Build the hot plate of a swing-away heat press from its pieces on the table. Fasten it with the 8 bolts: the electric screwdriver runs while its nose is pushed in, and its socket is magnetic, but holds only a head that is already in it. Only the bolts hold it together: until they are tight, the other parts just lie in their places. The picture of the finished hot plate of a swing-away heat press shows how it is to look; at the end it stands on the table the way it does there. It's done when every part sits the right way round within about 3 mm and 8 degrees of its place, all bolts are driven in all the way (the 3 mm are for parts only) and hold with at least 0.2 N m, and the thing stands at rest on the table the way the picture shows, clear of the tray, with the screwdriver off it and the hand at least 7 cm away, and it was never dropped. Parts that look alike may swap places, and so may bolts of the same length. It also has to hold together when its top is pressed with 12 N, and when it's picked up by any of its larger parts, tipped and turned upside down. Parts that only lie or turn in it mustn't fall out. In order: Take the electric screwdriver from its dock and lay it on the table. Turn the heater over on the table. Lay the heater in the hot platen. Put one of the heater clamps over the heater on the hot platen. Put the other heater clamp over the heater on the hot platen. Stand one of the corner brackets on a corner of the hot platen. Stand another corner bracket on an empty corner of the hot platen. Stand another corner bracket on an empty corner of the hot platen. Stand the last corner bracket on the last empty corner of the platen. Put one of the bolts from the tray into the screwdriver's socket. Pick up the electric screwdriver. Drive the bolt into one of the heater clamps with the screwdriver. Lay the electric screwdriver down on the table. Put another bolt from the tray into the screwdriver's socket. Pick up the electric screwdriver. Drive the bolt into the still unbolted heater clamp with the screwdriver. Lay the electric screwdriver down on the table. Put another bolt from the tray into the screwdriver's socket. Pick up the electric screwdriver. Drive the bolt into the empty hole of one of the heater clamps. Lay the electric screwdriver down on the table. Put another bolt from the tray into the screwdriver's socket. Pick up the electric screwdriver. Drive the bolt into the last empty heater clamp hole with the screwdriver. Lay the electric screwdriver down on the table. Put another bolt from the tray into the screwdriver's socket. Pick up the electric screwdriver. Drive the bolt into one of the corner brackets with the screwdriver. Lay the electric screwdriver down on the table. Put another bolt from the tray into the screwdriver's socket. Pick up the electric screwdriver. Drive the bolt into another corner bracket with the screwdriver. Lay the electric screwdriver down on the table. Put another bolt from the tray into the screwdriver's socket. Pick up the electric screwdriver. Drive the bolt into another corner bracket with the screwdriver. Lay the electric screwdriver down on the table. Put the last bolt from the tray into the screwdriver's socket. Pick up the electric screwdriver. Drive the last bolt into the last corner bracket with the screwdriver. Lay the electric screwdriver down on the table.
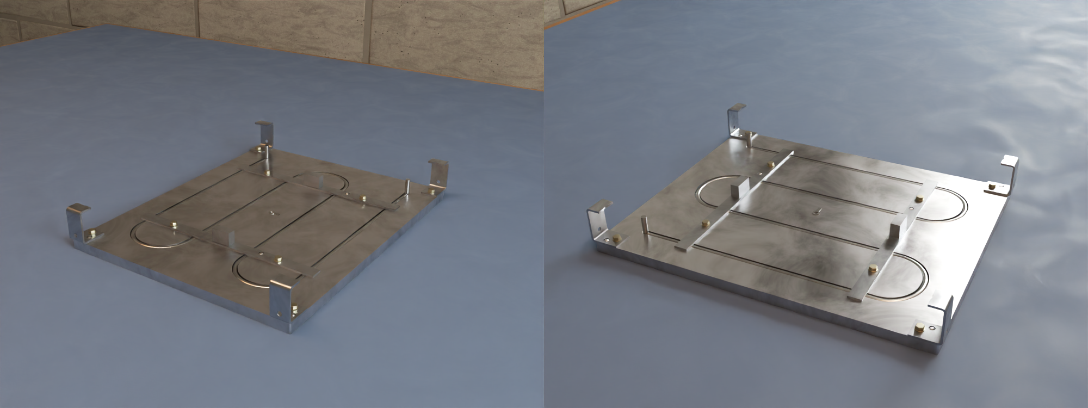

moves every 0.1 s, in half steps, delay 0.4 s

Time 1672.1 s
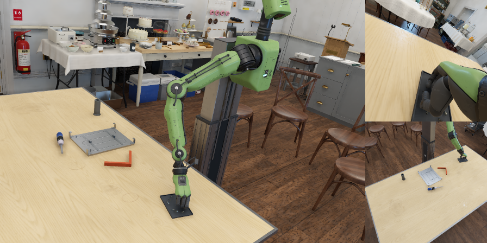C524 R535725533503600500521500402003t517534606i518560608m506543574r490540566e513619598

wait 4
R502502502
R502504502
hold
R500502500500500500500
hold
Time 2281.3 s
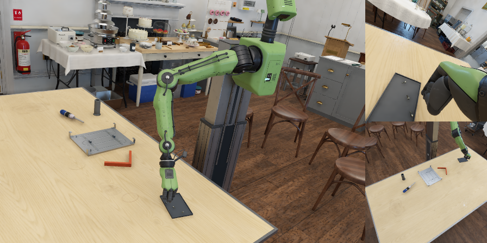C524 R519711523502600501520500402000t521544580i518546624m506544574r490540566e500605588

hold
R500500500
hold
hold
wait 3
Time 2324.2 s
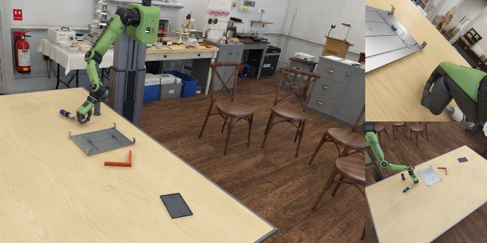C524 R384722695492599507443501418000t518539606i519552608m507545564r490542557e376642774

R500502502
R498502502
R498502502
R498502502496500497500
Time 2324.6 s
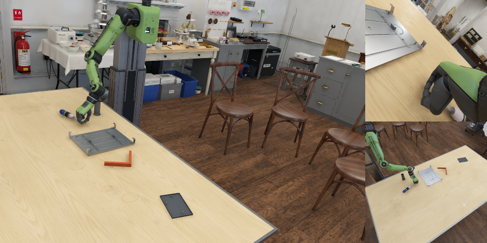C524 R384723696492599507443501418000t518539606i519552608m507545564r490542557e376642775

R498502502493500495500
R498500502488500490500
R496498501484500485500
R494498499485500483500
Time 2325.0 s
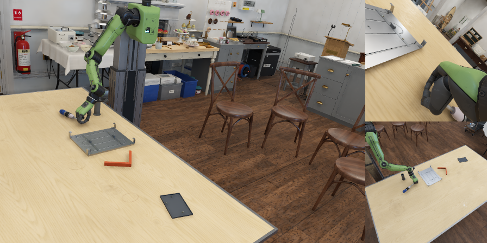C524 R383723696492599507443501418000t518539606i519552608m507545564r490542557e376642775

R494498499486500485500
R495498495491500490500
R493498493495500495500
R493500493
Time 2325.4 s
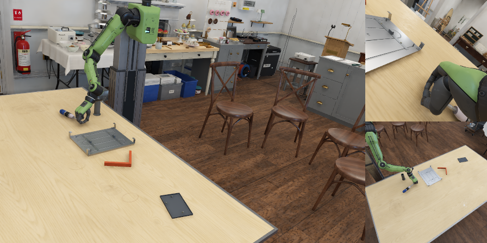C524 R383723696500600498443498418000t518539606i519552608m507545564r490542557e372641777

R493500493498500500500
R493500493
R493500493
R493500493
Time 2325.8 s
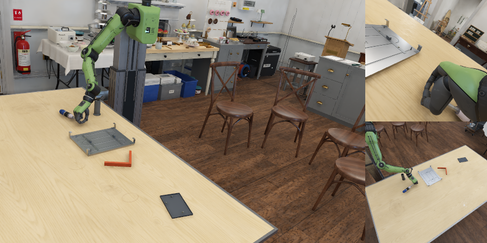C524 R382723694506599492443497418000t518539606i519552608m507545564r490542557e369639778

R493500493
R495498493500500500500
R497498495
R498498498500500500500
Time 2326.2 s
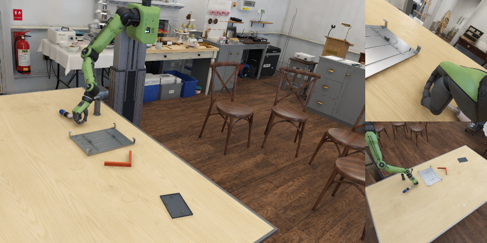C524 R381723693506599491443496418000t518539606i519552608m507545564r490542557e369639777

hold
R500500500
hold
hold
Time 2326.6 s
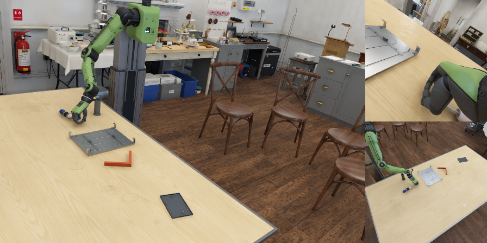C524 R380723692506599491442496418000t518539606i519552608m507545564r490542557e370639777

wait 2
R503500496502500502500
R505500495
R507500495504500503500
R509500495
R507498497502500502500
hold
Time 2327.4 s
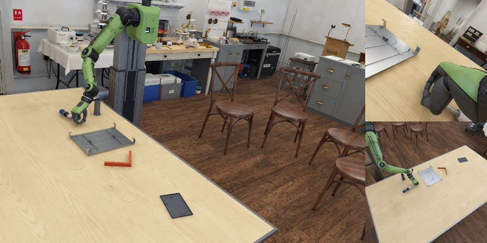C524 R380723691505600491442496418000t518539607i519552608m507545564r490542557e370639776

hold
hold
hold
Rt500502499i500497498
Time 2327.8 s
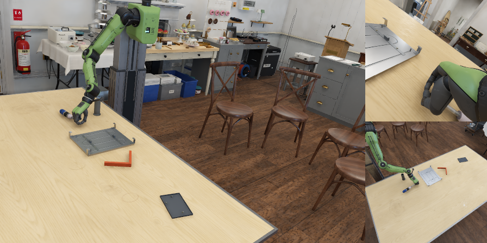C524 R381723691503600493442496418000t517539607i519551608m507545564r490542557e372640775

Rt500501500i500499500
Rt500499500i500501500
Rt500497500i500503500
Rt500496500i500504500
Rt500495500i499508500m500500502r500499502
Rt500498500i499506500m500499505r500499505
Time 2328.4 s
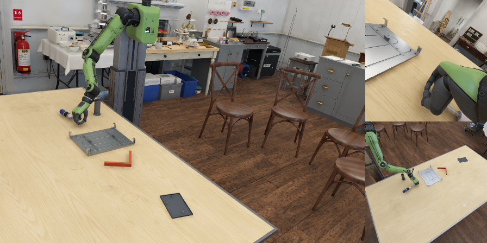C524 R381723691503600493443496418000t517538607i519551608m507545564r490542557e372640775

Rm500500506r500499506
Rm500500506r500499505
Rt501500499m500499504r500499504
Rm500499503
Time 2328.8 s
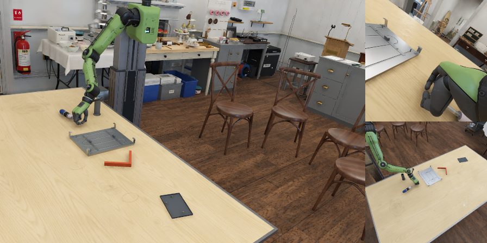C524 R381723691503600493443496418001t517535607i519556608m507545565r490542558e372640775

hold
R500500500
Rm500500501
hold
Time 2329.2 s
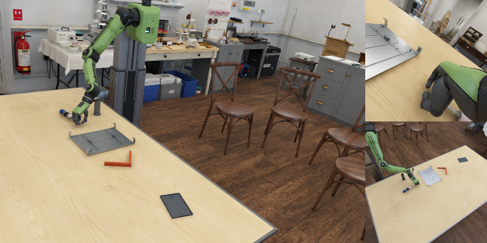C524 R381723691503600493443496418003t517534607i518560608m507544572r490540565e372640775

hold
R500498500
R500488500
R498476502498500502500
R493464507495500503500
R488458510495500503500
R483458515495500503500
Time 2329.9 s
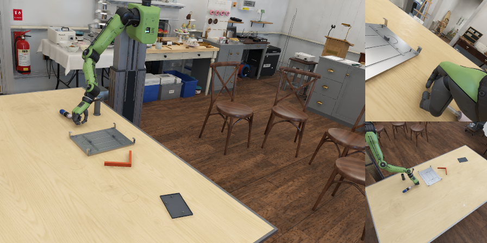C524 R381723691503600493442496418003t518534606i518560608m507543574r490540566e372640775

R483464515495500503500
R485474514
R490484510498500500500
hold
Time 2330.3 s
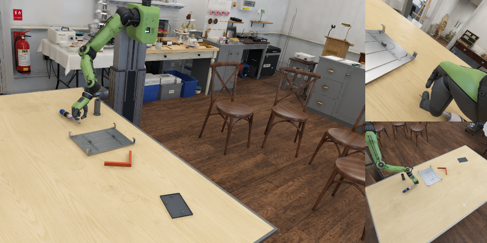C524 R379715692501599490443492418003t518534606i518560608m507543574r490540566e366636777

R497498504500500500500
R500500500
hold
hold
